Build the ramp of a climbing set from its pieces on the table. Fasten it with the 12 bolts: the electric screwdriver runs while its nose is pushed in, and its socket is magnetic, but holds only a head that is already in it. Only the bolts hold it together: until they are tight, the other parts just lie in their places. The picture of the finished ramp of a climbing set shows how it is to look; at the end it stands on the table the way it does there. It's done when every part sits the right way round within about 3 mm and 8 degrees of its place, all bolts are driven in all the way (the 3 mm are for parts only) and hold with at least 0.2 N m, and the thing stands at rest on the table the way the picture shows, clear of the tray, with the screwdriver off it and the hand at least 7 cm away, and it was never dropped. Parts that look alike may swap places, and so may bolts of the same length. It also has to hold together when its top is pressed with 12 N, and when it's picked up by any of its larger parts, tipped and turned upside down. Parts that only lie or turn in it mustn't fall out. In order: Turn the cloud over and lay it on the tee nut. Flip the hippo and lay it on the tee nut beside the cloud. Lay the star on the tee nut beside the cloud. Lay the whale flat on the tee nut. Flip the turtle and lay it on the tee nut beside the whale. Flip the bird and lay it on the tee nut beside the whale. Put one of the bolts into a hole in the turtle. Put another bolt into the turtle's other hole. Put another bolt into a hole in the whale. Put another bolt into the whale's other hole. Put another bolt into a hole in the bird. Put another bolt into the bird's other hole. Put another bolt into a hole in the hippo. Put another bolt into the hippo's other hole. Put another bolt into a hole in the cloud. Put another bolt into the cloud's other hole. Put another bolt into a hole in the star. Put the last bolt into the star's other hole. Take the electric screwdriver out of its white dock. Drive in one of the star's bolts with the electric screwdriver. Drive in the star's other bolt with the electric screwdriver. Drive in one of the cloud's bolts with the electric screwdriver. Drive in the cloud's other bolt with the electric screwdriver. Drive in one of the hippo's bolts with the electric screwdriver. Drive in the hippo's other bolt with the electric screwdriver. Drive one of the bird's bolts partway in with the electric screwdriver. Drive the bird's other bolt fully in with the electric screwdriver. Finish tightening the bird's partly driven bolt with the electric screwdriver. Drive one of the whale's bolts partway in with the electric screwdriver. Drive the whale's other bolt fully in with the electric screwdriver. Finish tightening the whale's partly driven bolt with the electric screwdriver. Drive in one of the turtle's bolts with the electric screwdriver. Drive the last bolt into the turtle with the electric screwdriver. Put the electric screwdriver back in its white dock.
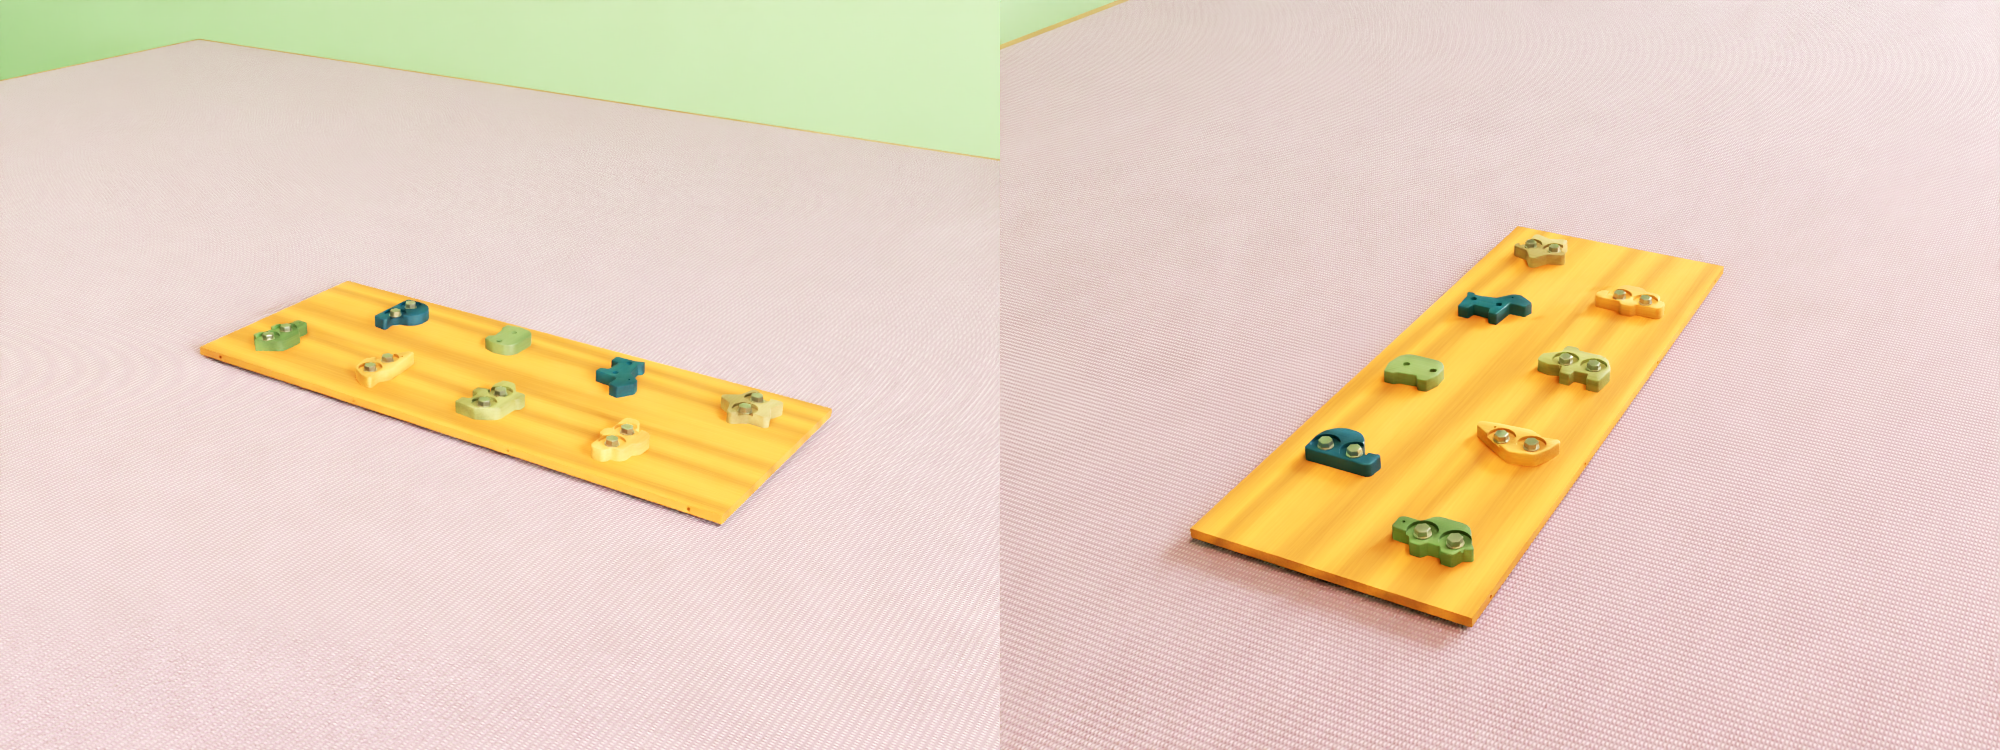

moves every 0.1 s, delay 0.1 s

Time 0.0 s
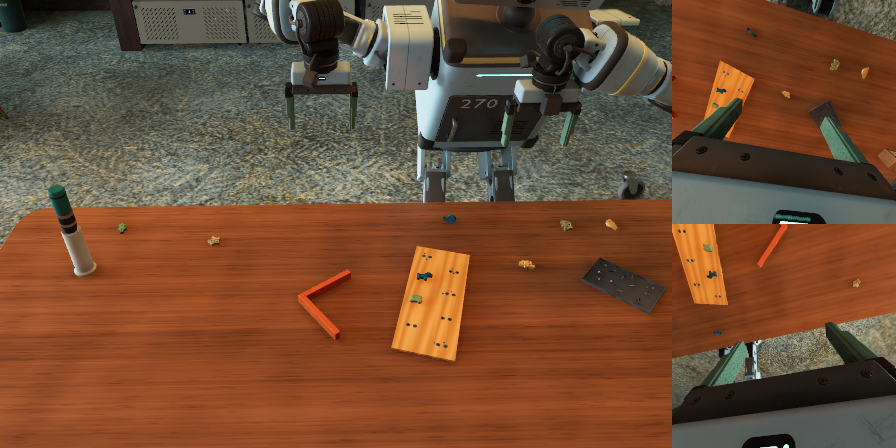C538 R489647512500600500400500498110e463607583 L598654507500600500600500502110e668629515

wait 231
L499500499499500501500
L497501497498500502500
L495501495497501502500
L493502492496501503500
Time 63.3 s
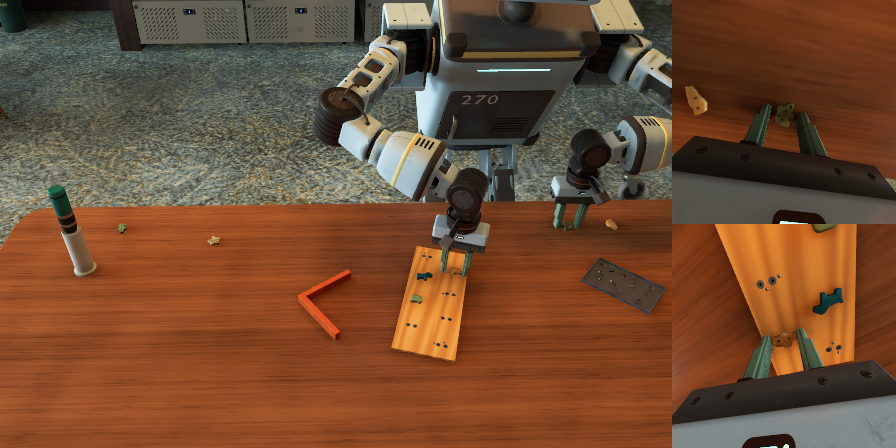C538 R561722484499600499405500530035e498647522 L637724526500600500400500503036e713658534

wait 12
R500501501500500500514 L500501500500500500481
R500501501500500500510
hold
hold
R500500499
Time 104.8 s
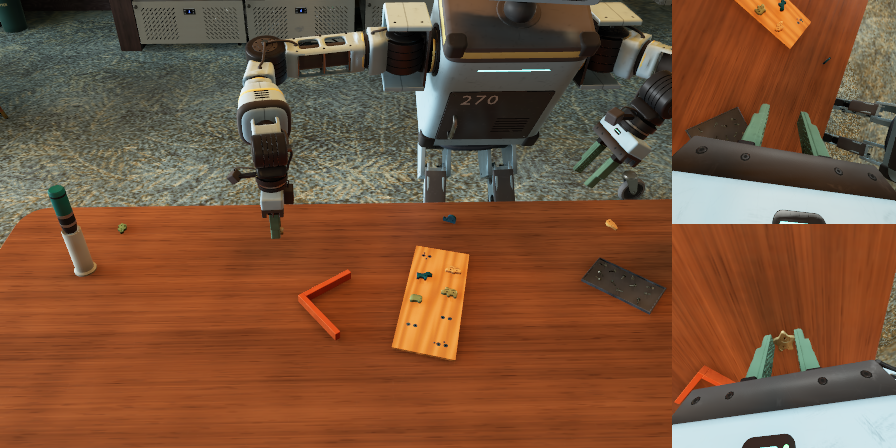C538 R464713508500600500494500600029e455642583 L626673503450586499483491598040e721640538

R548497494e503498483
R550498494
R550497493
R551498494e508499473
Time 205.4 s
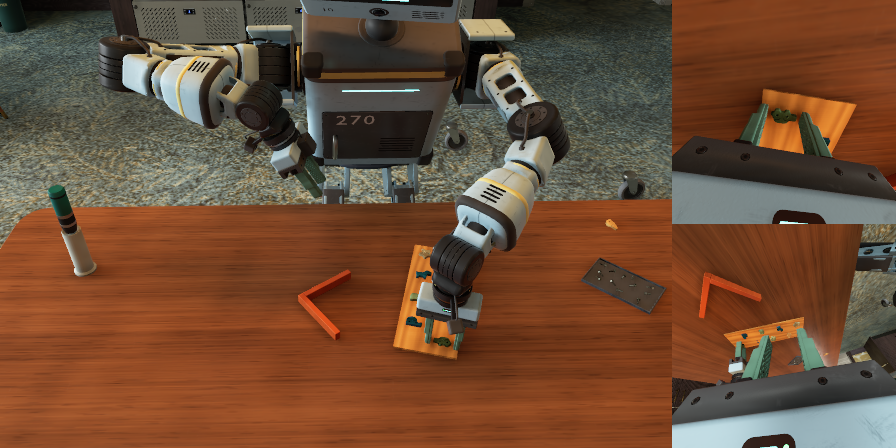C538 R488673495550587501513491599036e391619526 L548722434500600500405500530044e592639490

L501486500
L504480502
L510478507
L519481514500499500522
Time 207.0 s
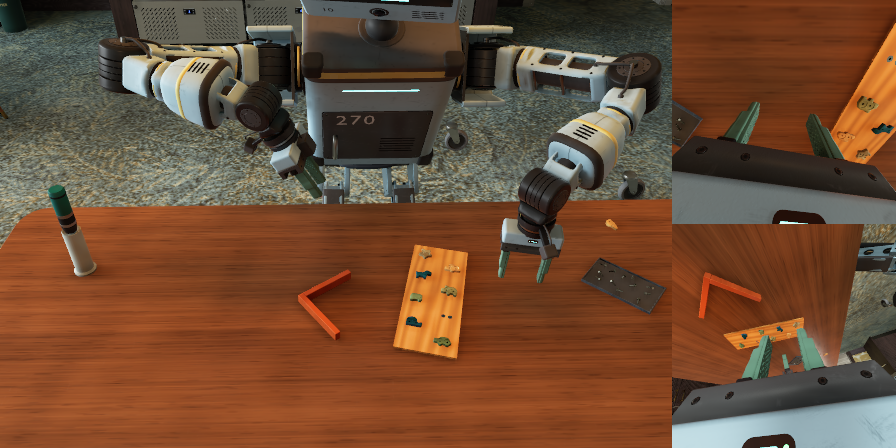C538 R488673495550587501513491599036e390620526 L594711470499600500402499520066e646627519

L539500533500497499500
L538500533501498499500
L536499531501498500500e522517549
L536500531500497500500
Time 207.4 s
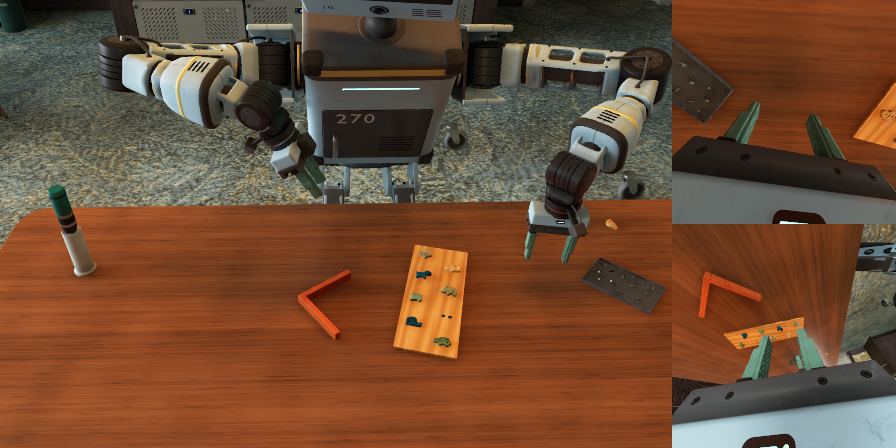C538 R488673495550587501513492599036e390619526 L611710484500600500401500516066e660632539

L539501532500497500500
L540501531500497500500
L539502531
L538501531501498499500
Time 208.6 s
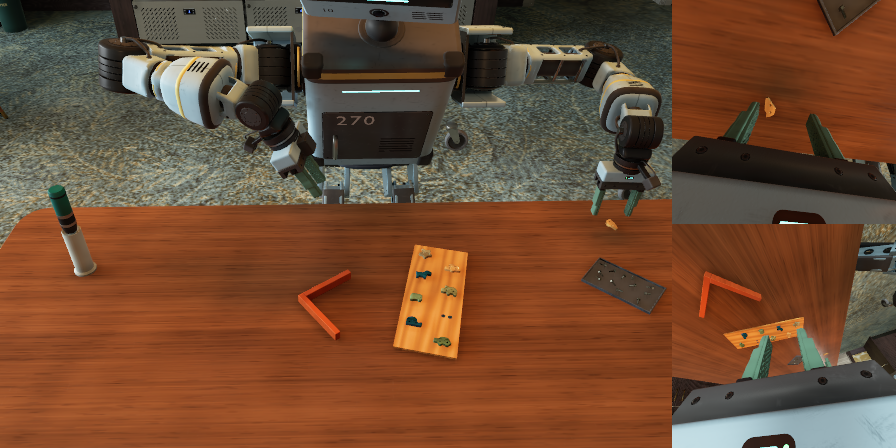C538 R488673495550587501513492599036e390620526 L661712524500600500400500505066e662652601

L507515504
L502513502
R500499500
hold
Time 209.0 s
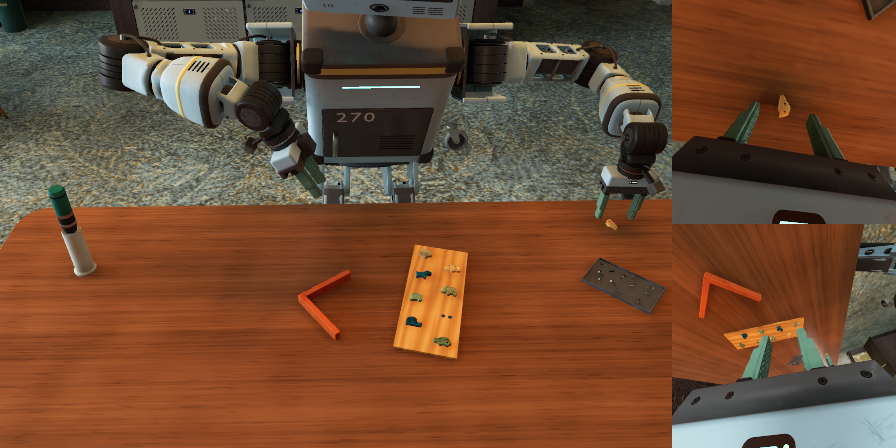C538 R488673495550587501513492599036e390618526 L665718527500600500400500504066e661653603

hold
L500500500
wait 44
L500500500500500500465
L500503500500499500500
L500508501500497500500
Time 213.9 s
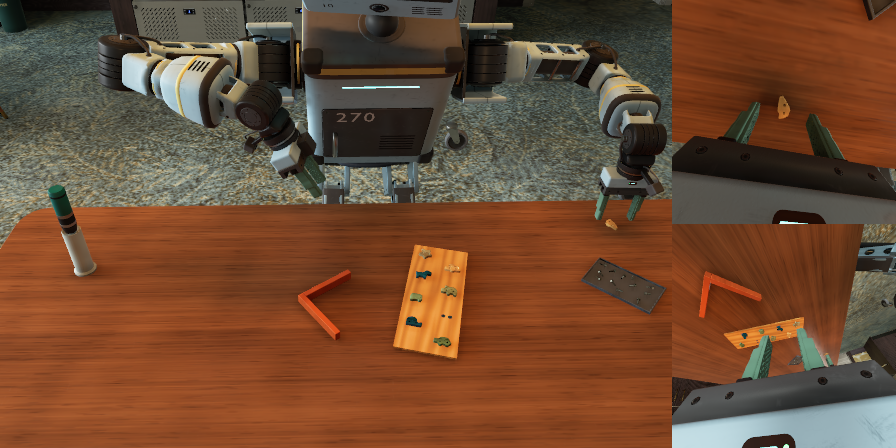C538 R488673495550587501513492599036e391618526 L665718527500600500400500504059e661653603

L501512501500496500500
L501513502500495500500
L500511501500496500500
L500507500
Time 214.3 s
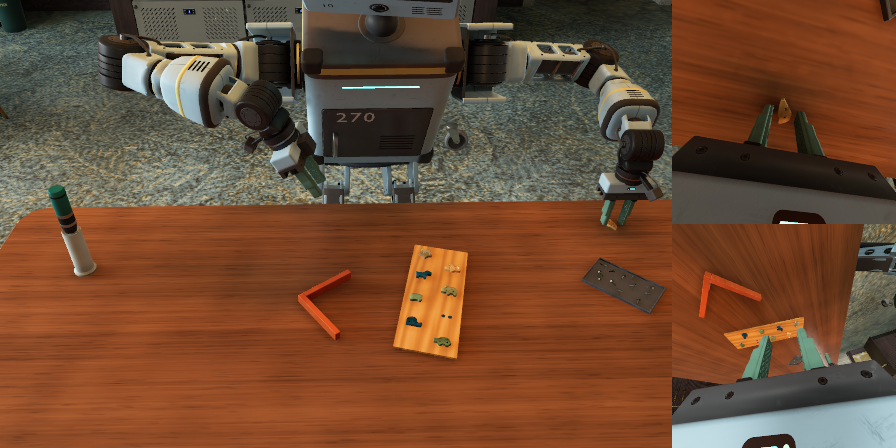C538 R488673495550587501513492599036e391618526 L665723527500600500400500498031e661653603

L500504500
hold
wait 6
L500502500500500500482
L500501500
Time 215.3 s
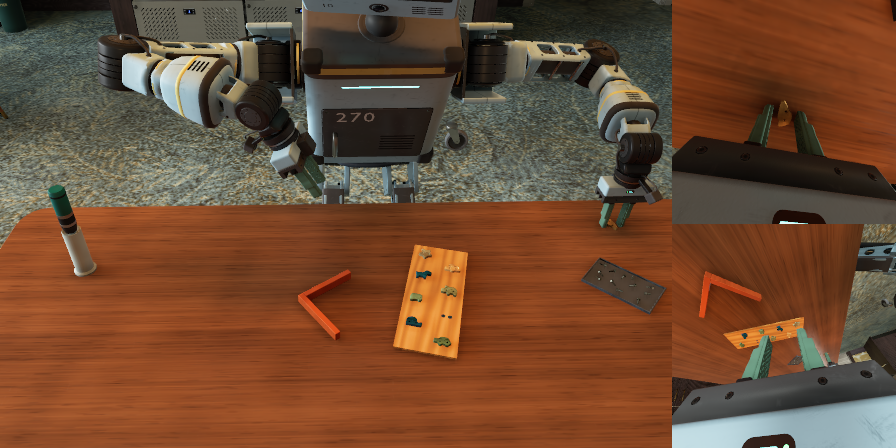C538 R488673495550587501513492599036e391618526 L665724527500600500400500496031e661653602

L500500500
hold
hold
L500500500500500500493
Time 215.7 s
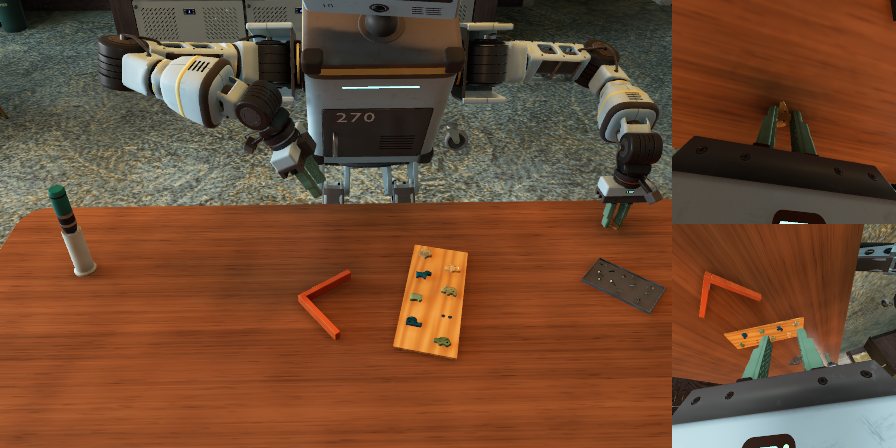C538 R488673495550587501513492599036e391618526 L665724527500600500400500496018e661652602

L500500500500500500504
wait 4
R500500500500500500522
R502500498499499498500 L500496500
R505501496498497494500 L500491500e498503503
R508502491497494488500 L497485499500500501500
R512502487495492483500 L491479497500501503500
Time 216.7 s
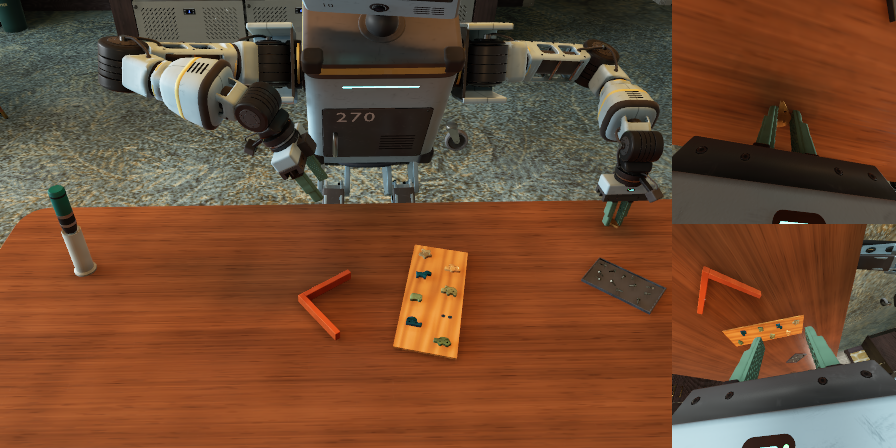C538 R489673494553585501510493599058e390619526 L665722527500600500400500496018e661653603

R514503485493491479500 L480479493500502506500
R515502484491490477500 L469482487500504510500e504501489
R515502483490491476500 L460485482499505514500
R515502483489492476500 L455486481499505516500
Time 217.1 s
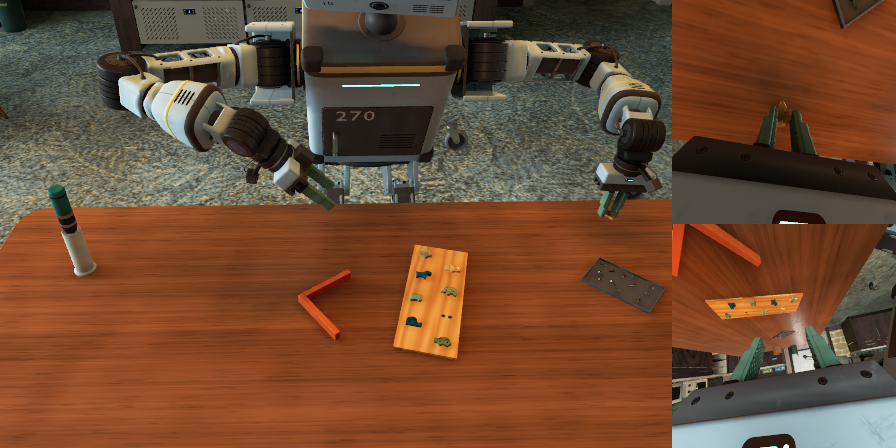C538 R495674488575566502496502600058e388630526 L657714524491600500400491500018e661653601

R514502483488493476500 L453487482499505516500e506498481
R514502483487494476500 L451488481498505516500
R514502483487496477500 L452488480497505516500
R514501483487497477500 L453489480497505516500
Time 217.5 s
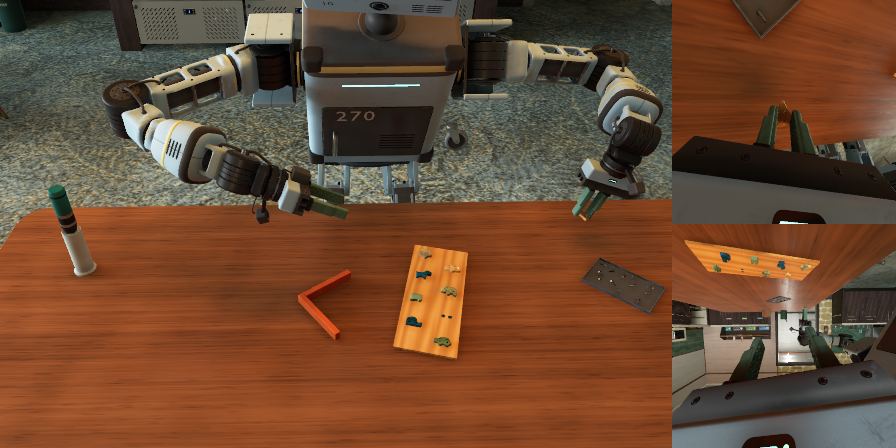C538 R501675480593536502489522597058e389646525 L636708516468595500405468508018e664651592

R515501485488498478500 L452488480497505516500
R517501488490499482500 L452488482497504516500
R522501493493500488500 L453488482496504516500
R526500496496500494500e517516487 L454488481495504517500
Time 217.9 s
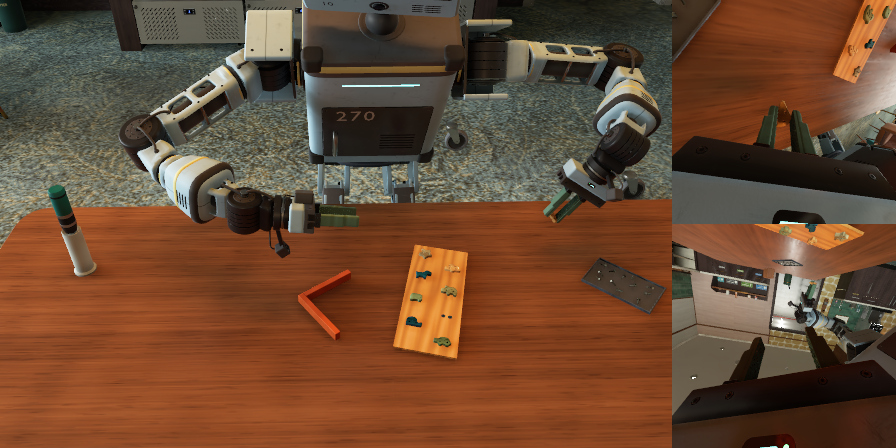C538 R508676474600506502496541591058e395665523 L615703508447585500416448516018e666646581

R523500498 L454487480495504517500
R516500500499500499500 L453486480495504516500
R508500501 L452486480495503516500e498490465
L452485480495503516500
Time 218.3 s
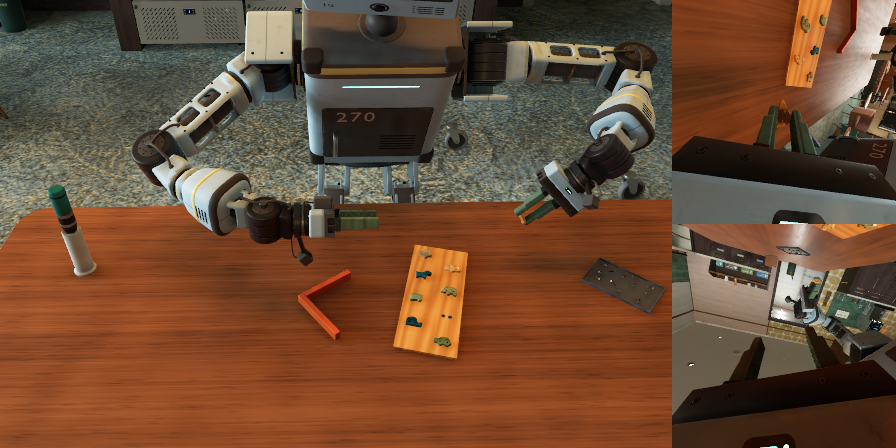C538 R517675472600500502498545589058e401670518 L595697500428570499432431525018e667641568

L453484480495503516500
L455484480495502516500e492499464
R500501500e500496500 L454486480494502517500
L454486480494502517500e488507464
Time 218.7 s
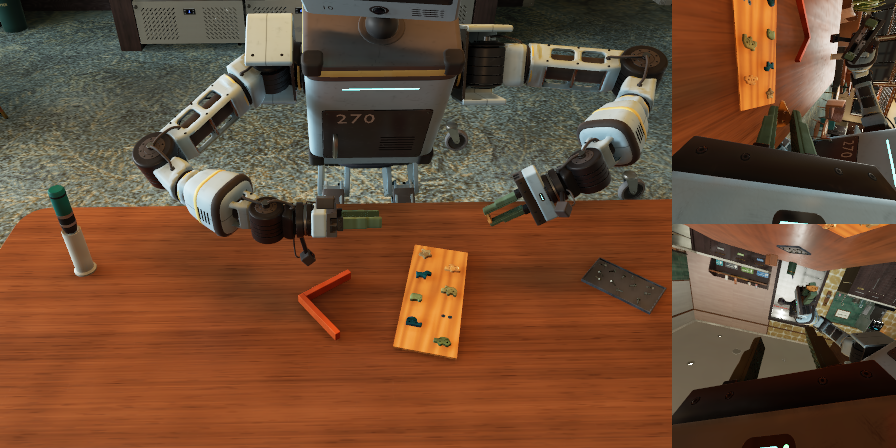C538 R518676473600500502499545589058e401671517 L574690492414551499452419532018e664638552

L454486479494501516500
L456489480494501516500
L456485479493500516500
L456485480494500516500
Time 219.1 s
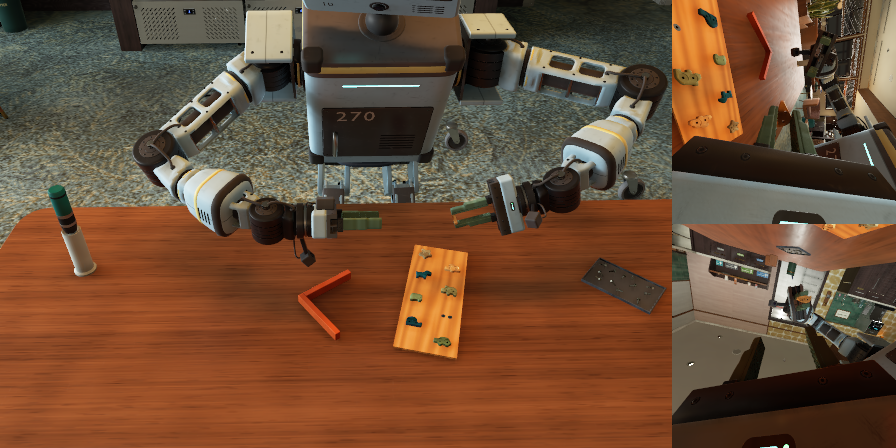C538 R518676473600500502499545589058e401669518 L554684484404529499474413541018e658642536

L456485481494500515500
L458487481494500514500e476526472
L461490486496499511500
L465493491497499507500
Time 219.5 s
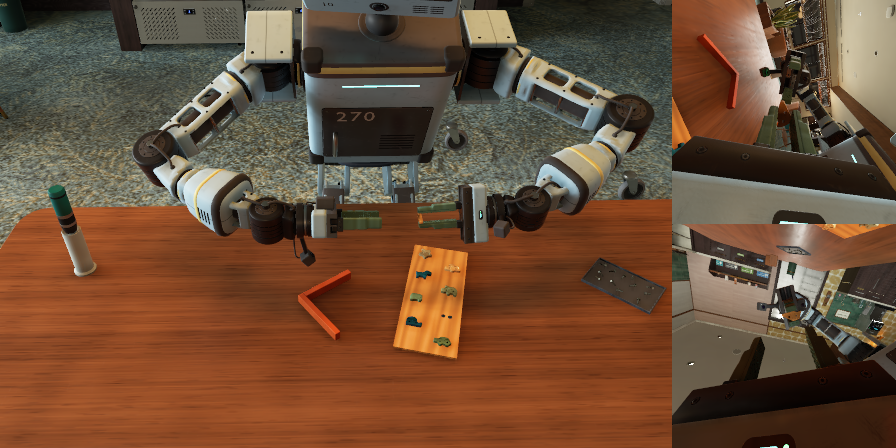C538 R518676473600500502499545589058e401669518 L535677476400506499494413548018e648653522

L474496495
L483499498
L491501499
L497501500
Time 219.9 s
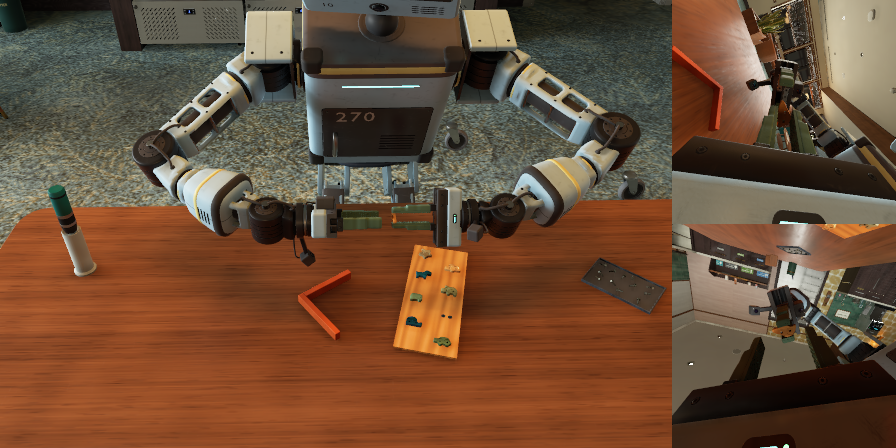C538 R518676473600500502499545589058e401669518 L523675473400500498499414550018e641659516

hold
L500500500
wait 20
R501500500500500500490
R504500500
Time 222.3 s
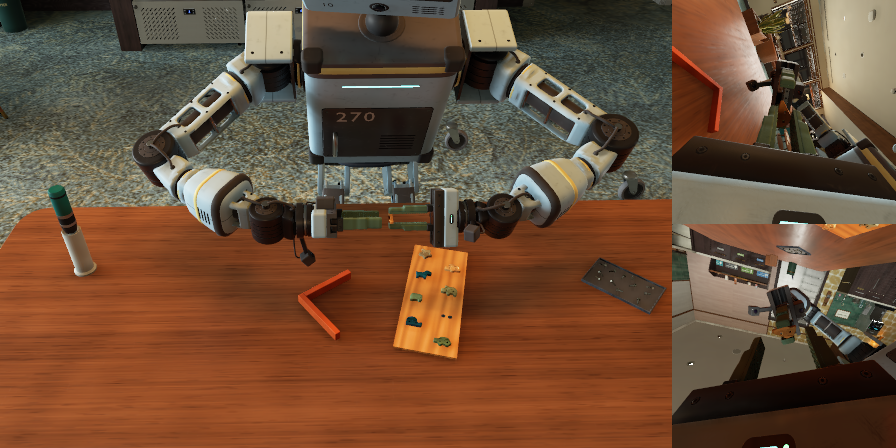C538 R518676473600500502499545589058e401669518 L522676473400500498499414550018e640659515

R507501500
R511501500500499499500
R512501500500499498500
R509501501
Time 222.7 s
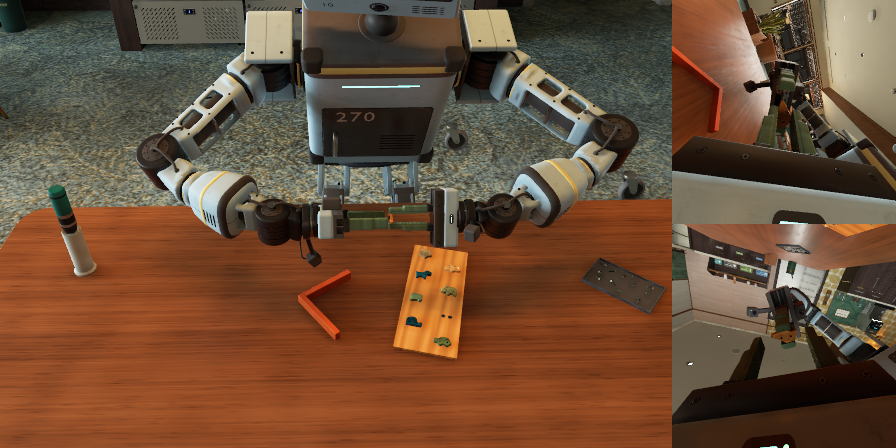C538 R521676473600499502498545589058e403670516 L522676473400500498499414550018e640659515

R505501501
R503500501
R501500500
hold
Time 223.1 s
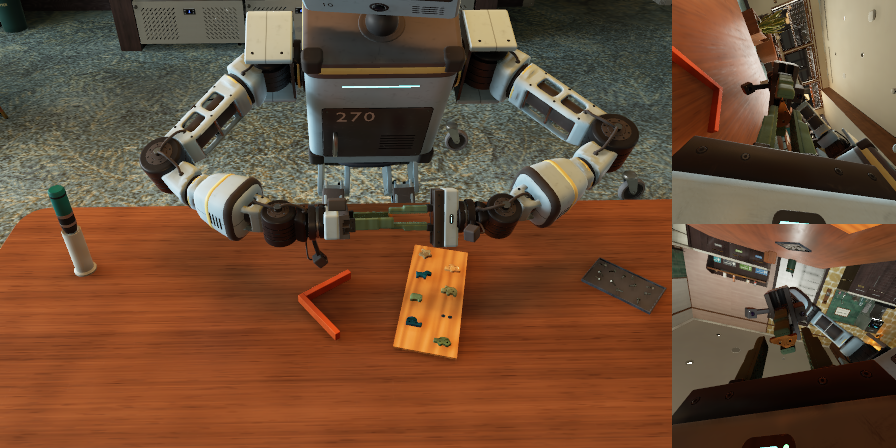C538 R524676473600498503499545589048e405672515 L522676473400500498499414550018e640659515

R500500500501500500483
hold
R500500500500500500500
hold
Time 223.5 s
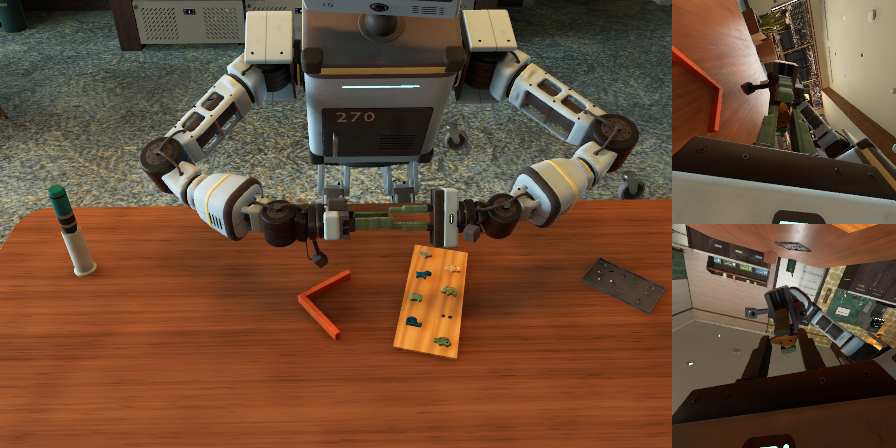C538 R524676473600498503499544590037e405672515 L522676473400500498499414550018e640659515

hold
R500500500500500500493
hold
R500500500500500500504
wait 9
L500500500500500500517
hold
hold
hold
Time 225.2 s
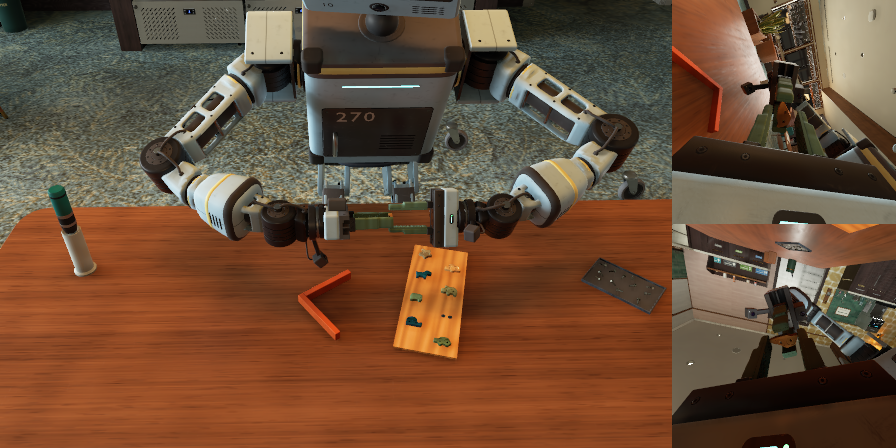C538 R524676473600498503499545589037e405672515 L522676473400500498499414550035e640659515

hold
L502500501
R498500499 L505500501
R493500500 L513500501
R488500500 L521500501
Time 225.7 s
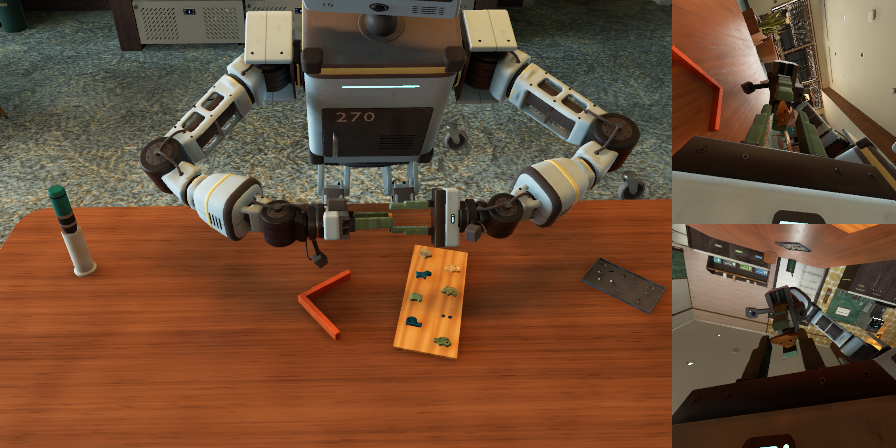C538 R523676473600498503499545589037e405672515 L523676474400500498499414550035e641659516

R486500500 L522500501
R487500500 L517500501
R492500500 L509500500
hold
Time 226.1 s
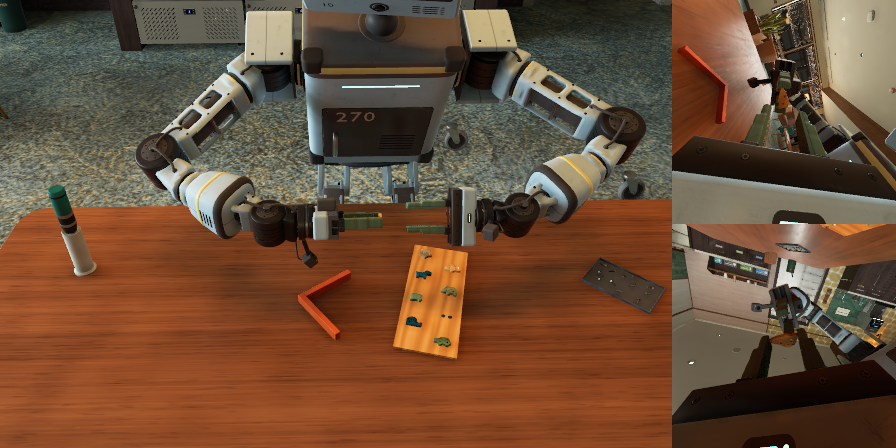C538 R519676473600498502499545589037e402671518 L531676474400500498499414550035e646658521

hold
hold
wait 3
B500501500
B500505500
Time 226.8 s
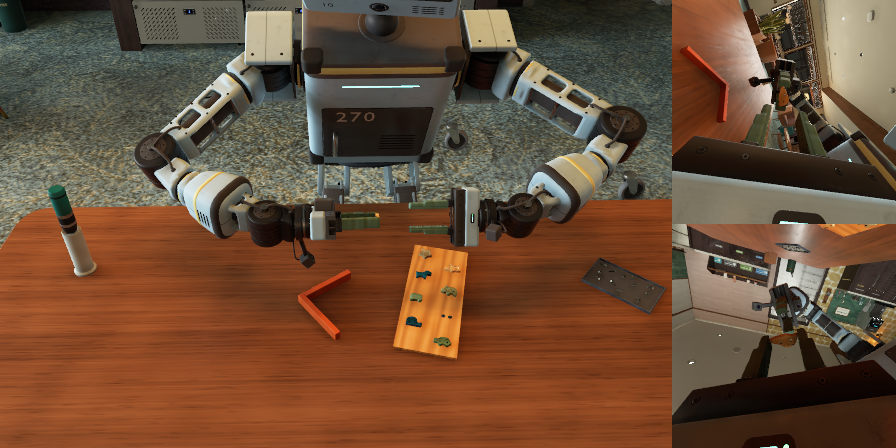C538 R517676473600498503499545589037e401671518 L532676474400500498499414550035e646657521

B500512500
B500518500
B500523500
B500528500
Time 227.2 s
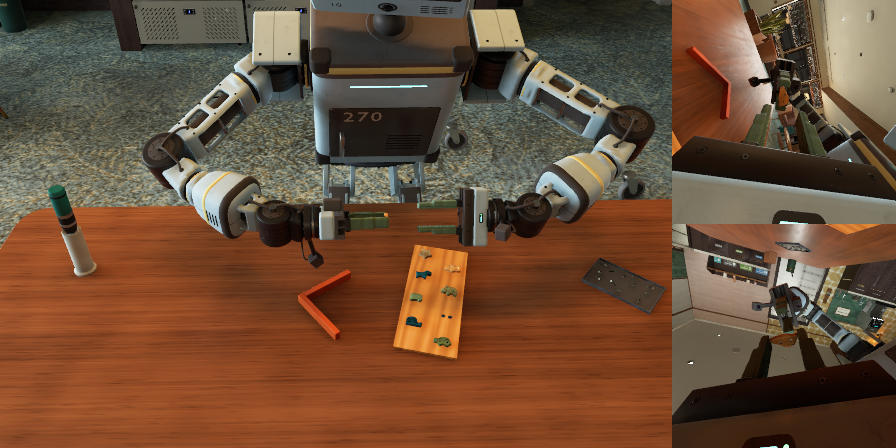C538 R523676473600498503499545589037e406671519 L538676474400500498499414550035e650657521

B500532500
B500534500
B500534500
B500534500
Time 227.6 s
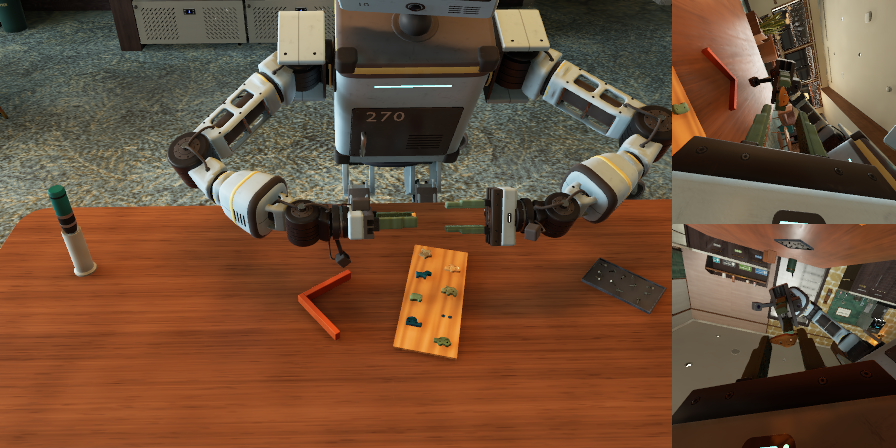C538 R537676473600498503499545589037e419671519 L552676474400500498499414550035e664657522

B500532500
B500530500
B500526500
B500521500
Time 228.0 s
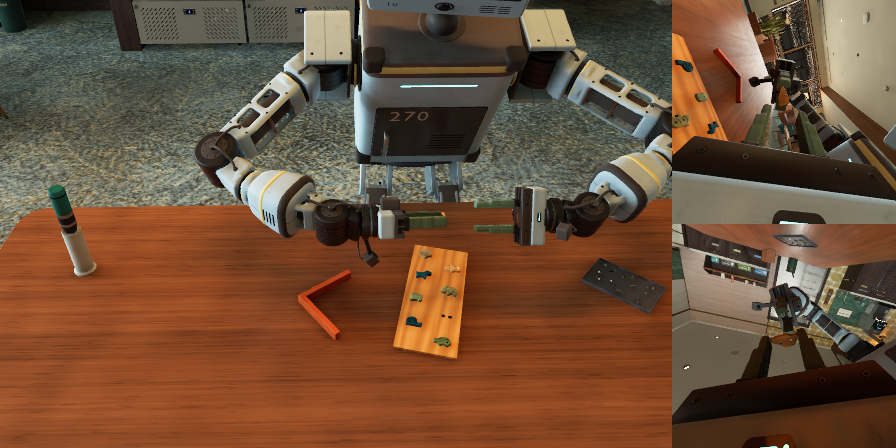C538 R551676473600498503499545589037e434671519 L566676474400500498499414550035e678657522

B500516500
B500510500
hold
hold
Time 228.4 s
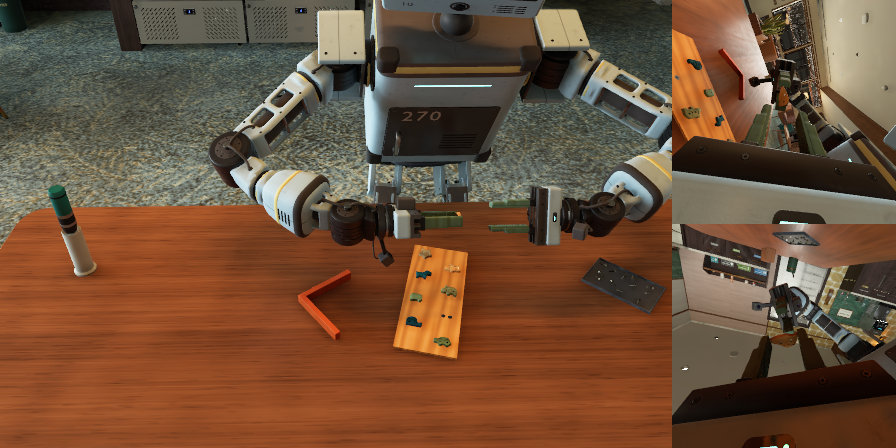C538 R557676473600498503499545589037e441671519 L572676475400500498499414550035e686657522

hold
hold
hold
hold
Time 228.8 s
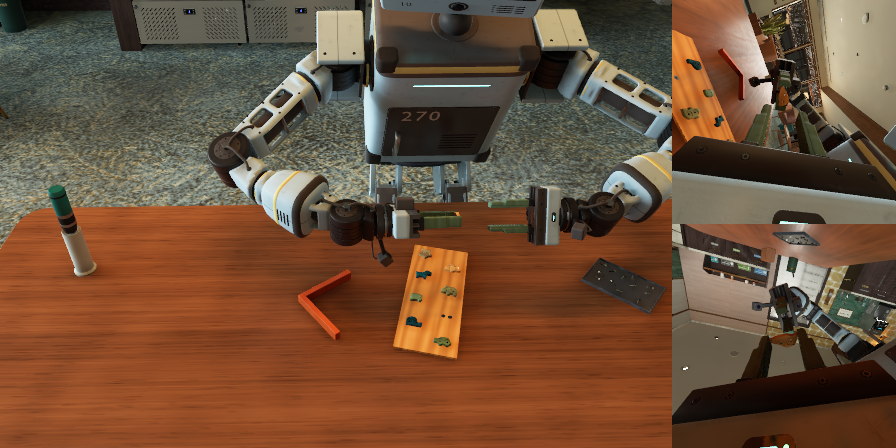C538 R557676473600498503499545589037e441671519 L571676475400500498499414550035e685657522

hold
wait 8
R500501500501500501500 L502500500499500499500
R500502499504500503500 L507500501497500496500
R500505497509500506500 L514500502493500491500
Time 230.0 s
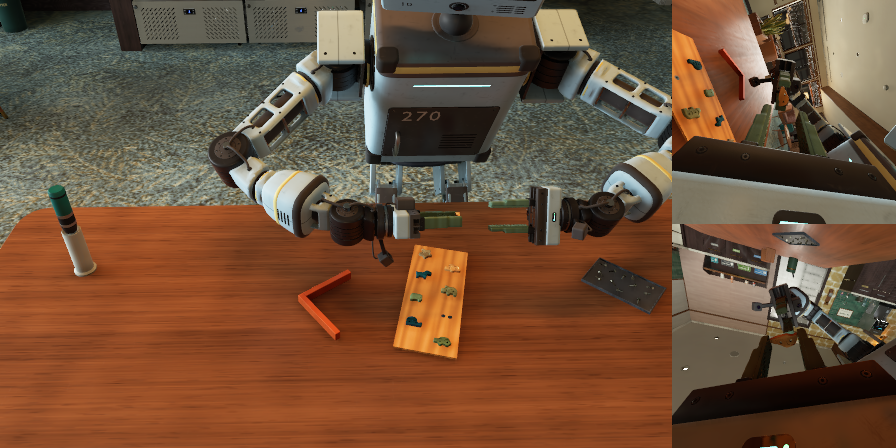C538 R557676473600498503499544590037e441671519 L572676475400501498499414550035e686657522

R501509496514501511500 L523499503489501486500
R501510494518502514500 L530498504486503482500
R502511493520503516500 L534498505485504479500
R501512493521504517500 L536498506484505478500
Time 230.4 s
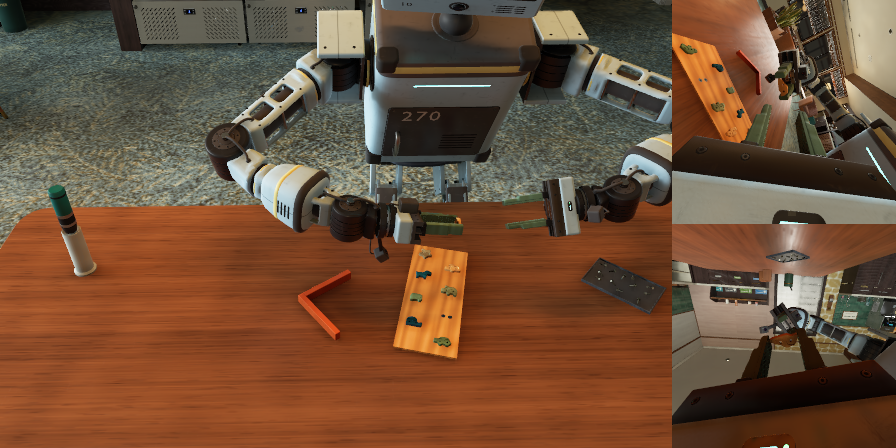C538 R557679472600510502495529596037e440662515 L579675476401516498486422561035e691646526

R501512493521505517500 L538499504484506478500
R500512493521507517500 L539500504485508478500e508474517
R500512493520508517500 L539500504486509478500
R499511493519509517500 L538499504486511478500
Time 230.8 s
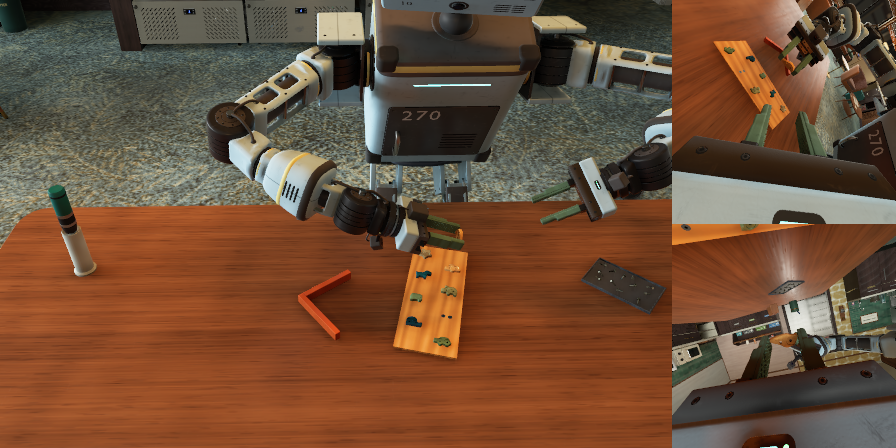C538 R557685469594535502500492600037e444646509 L598675478413550498470450581035e697633535

R499514494520510517500 L538501505488512478500
R499510493518512516500 L538497505489512479500
R499511493517513516500 L537496505490512480500
R499510493517514517500 L531496504492512482500
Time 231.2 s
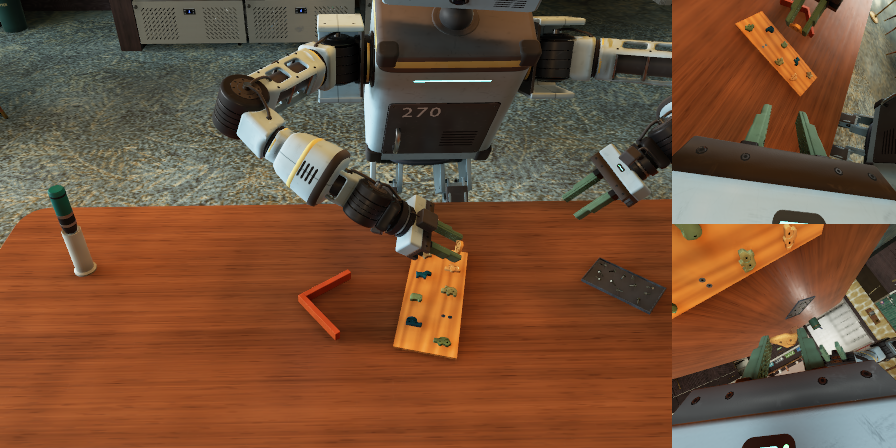C538 R557690466583556502520466592037e452629503 L615674480433574499473477593035e699628541

R499510493517515517500 L523497502494510486500e499491503
R498511492515516517500e539462494 L514499500497506492500
R498511493514516516500 L505499501499503496500
R499508491512517516500e538473497 L501498500
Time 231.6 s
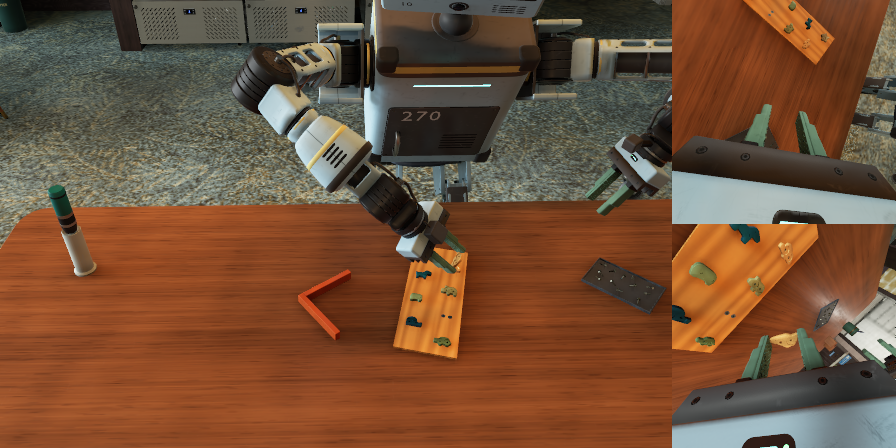C538 R556695463567574502549453573037e466613499 L625674481449586499482491598035e699625543

R498513493512518517500e535484497
R498510492511519516500e534486498
R498509493510520516500e534488499
R498510493509521516500e534492499
